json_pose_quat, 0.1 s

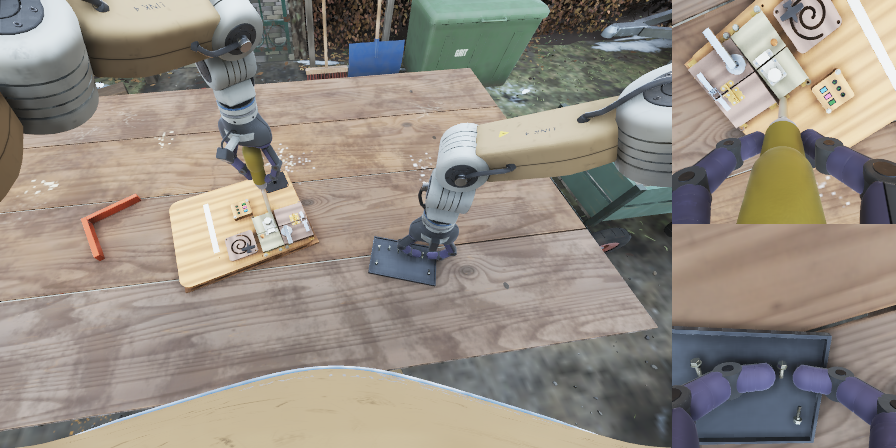R 385 -203 2, -1 -7 -100, -18 -98 7, 11, tips 0 -14 130, 0 14 130. L 499 162 152, -2 3 -100, 18 98 2, 22, tips 0 19 145, 0 -20 146. Base. Head 0 57. Camera 93 -1 596, 54 0 -84, 0 -100 0
{"right": {"position": [0.385, -0.203, 0.002], "rotation": [0.036, 0.995, -0.092, -0.004], "gripper": 0.011, "thumb": [0.000, -0.014, 0.130], "index": [0.000, 0.014, 0.130]}, "left": {"position": [0.499, 0.162, 0.152], "rotation": [0.010, -0.092, -0.996, -0.013], "gripper": 0.022, "thumb": [0.000, 0.019, 0.145], "index": [0.000, -0.020, 0.146]}, "base": [0.000, 0.000, 0.000], "head": [-0.001, 0.994]}

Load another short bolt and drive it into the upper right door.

{"right": {"position": [0.384, -0.203, -0.002], "gripper": 0.005, "thumb": [0.000, -0.012, 0.128], "index": [0.000, 0.010, 0.129]}, "left": {"gripper": 0.007, "thumb": [0.000, -0.010, 0.130], "index": [0.000, 0.023, 0.119]}}
